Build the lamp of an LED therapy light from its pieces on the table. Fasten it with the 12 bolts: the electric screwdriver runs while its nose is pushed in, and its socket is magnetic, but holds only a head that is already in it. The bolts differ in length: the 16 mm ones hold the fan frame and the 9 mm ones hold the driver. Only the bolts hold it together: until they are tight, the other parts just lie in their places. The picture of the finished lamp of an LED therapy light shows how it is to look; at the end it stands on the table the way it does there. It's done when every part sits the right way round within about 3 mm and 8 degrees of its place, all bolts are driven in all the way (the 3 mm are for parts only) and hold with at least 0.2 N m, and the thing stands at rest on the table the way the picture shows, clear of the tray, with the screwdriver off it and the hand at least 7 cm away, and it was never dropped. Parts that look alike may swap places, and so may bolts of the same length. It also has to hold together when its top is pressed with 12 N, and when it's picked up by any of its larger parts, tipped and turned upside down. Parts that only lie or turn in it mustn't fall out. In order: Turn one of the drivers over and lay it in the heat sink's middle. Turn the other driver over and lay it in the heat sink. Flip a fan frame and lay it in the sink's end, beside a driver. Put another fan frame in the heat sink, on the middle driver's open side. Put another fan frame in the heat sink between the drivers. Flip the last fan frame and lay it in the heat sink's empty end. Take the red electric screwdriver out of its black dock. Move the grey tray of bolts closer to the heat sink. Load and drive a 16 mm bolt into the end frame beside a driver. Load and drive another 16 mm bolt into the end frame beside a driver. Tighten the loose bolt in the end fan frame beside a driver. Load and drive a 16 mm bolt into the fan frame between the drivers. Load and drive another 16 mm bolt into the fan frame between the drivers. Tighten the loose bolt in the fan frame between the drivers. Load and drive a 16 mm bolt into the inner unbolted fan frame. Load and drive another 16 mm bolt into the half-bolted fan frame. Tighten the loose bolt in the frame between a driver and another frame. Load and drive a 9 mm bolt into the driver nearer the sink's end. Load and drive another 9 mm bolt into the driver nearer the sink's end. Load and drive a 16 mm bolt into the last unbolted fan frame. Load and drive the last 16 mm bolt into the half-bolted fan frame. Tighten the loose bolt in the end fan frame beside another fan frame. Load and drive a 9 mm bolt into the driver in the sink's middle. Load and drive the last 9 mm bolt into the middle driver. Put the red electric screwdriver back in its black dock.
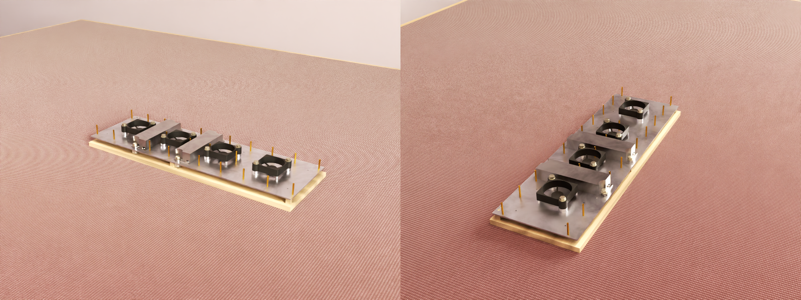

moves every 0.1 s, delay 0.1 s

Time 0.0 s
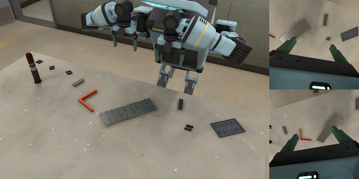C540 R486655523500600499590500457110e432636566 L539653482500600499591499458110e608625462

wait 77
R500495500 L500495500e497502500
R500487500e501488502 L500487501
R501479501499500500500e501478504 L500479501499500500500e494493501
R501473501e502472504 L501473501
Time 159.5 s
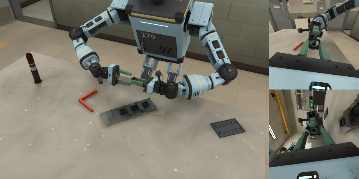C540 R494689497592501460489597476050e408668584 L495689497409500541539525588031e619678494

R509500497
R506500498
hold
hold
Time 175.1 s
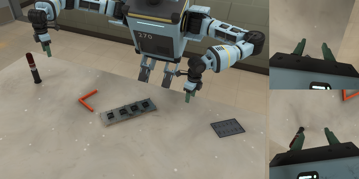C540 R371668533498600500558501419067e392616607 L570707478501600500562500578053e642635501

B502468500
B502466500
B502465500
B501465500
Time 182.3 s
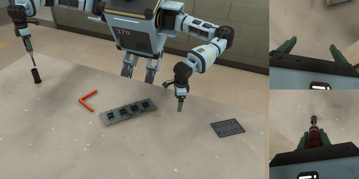C540 R345665549499600500559500419037e358617625 L560715473501600500492500600110e616639522

R549503511 L516505489500485500500
R551505511 L510503492499490499500
R551506512500500499500 L506502496500494499500
R551507512 L503501499500498500500
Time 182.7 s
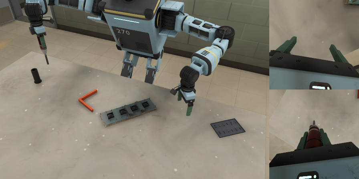C540 R366667554499600500559500419037e358619630 L565716469501600500475500597110e617639522

R547507511e499507502 L500500500
R541505510 Le500497499
R532504508
R522501506
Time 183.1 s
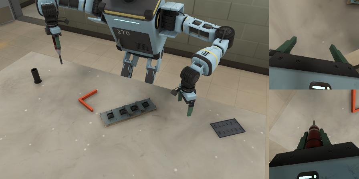C540 R384669558499600499559500419037e357620630 L565716469501600500475500597110e617638522

R512502504
hold
hold
R500499500
hold
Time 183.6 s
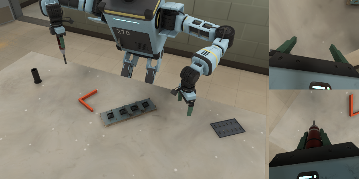C540 R387670559499600500559500419037e357620630 L565716469501600500475500597110e617638522

hold
B500501500
B500504500
R501499500 B500509500
B500514500
B500519500
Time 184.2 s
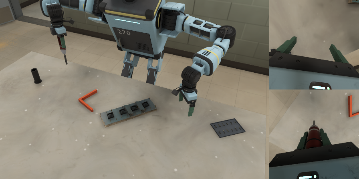C540 R390670558500600499559500419037e361620629 L568716468501600500475500597110e620638520

B500523499
B500527499
L501500500 B500530500
B500532500
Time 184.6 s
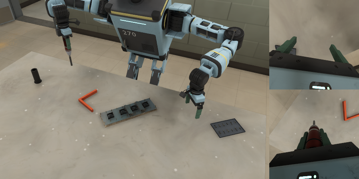C540 R400670553500600500559500419037e371620624 L578716463501600500475500597110e630638516

B500534499
B500536499
B500537499
B500537500
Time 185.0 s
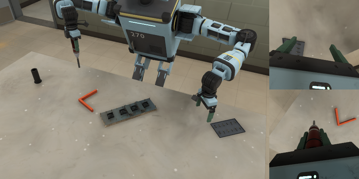C540 R414670547499600500558500419037e385620618 L592716457501600500475500597110e644638509

B500537500
B500536500
B500534499
B500531499
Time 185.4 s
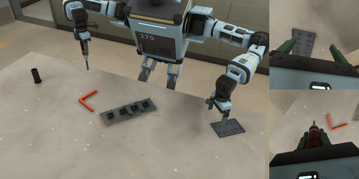C540 R429670540499600500558500419037e399620612 L606716450501600500475500597110e658638502

B500529499
B500526500
B500522500
B500517500
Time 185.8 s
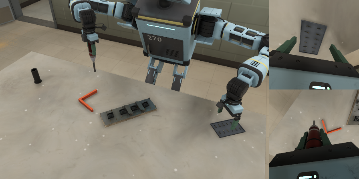C540 R439670536499600500558500419037e410620607 L617716445501600500475500597110e668638498

B500513500
B500508500
hold
hold
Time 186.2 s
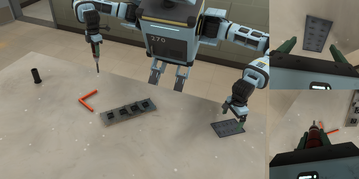C540 R443670534499600500558500419037e413620606 L620716444501600500476500597110e672638496

hold
hold
hold
hold
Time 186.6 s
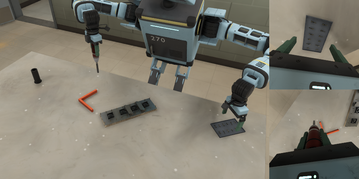C540 R442670534499600500558500419037e413620606 L620716444501600500476500597110e672638496

hold
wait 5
L501500502
L503500505500499500500
L503500505
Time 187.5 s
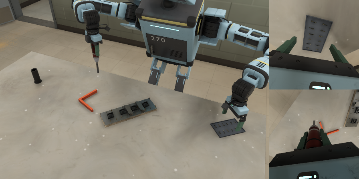C540 R442670534499600500558500419037e413620606 L620716444501600500475500597110e672638497

hold
L500501501
hold
hold
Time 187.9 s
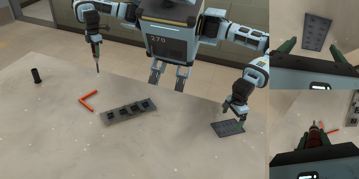C540 R442670534499600500558500419037e413620606 L621717445501600500475500597110e673639497

hold
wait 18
L500505500
L499513500
L499519500
